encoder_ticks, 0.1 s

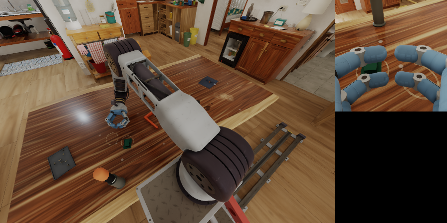R joints -7 70 77 36 100 -70, 713 196 840, -83 48 -29, 50 86 -2, 8, tips 18 -12 130, 18 12 130, -18 12 131, -18 -11 131. Torso joints 422. Base. Head -34 50. Camera 270 147 1388, 53 -36 -77, -56 -83 0
1973,2847,2924,2453,3185,1255,8,18,-12,130,18,12,130,-18,12,131,-18,-11,131,422,0,0,2048,1660,2617

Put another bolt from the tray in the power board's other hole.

1895,2822,2898,2435,3142,1315,8,18,-11,131,18,11,131,-18,12,131,-18,-11,131,422,0,0,2048,1661,2617
